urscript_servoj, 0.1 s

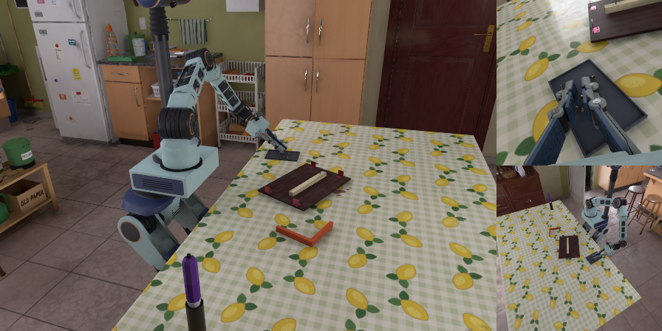R joints -103 62 -20 87 -46 64 138, 270 481 36, 84 -24 -49, -28 -96 0, 10. Torso joints 279. Base. Camera 677 -1083 726, -31 85 -43, 94 33 -3
servoj([-1.7960, 1.0749, -0.3458, 1.5145, -0.7953, 1.1113, 2.4135])
rq_move(236)
set_torso([0.279])
set_base([0.000, 0.000, 0.0000])

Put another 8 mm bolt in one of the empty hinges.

servoj([-1.7957, 1.0896, -0.3437, 1.5073, -0.7938, 1.1064, 2.4207])
